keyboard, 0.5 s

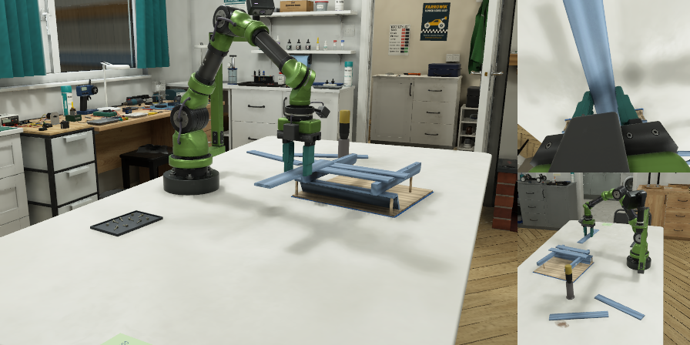R 95 297 1236, -1 100 0, -81 -1 59, 43. Camera 430, 0 24 97, 100 0 0

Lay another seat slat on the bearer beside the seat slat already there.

> d75 r14 w81 q31 x23
